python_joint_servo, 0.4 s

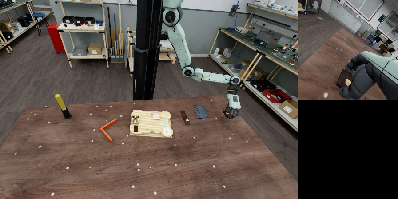R joints -25 26 71 -36 -84 70, 688 155 830, 2 -1 -100, 70 -71 2, 53, tips 19 16 149, 31 87 150, 8 89 150, -14 51 68. Torso joints 686. Base. Camera 687 -852 1592, -47 56 -68, 71 70 9
arm.servo_j([-0.430, 0.453, 1.247, -0.622, -1.464, 1.219])
arm.gripper.move(0.053)
arm.move_thumb(0.019, 0.016, 0.149)
arm.move_index(0.031, 0.087, 0.150)
arm.move_middle(0.008, 0.089, 0.150)
arm.move_ring(-0.014, 0.051, 0.068)
torso.move(0.686)
base.move(0.000, 0.000, 0.000)

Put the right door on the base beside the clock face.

arm.servo_j([-0.336, 0.274, 1.581, -0.592, -1.543, 1.060])
arm.gripper.move(0.038)
arm.move_thumb(0.020, 0.024, 0.149)
arm.move_index(0.030, 0.080, 0.149)
arm.move_middle(0.008, 0.087, 0.149)
arm.move_ring(-0.014, 0.050, 0.069)
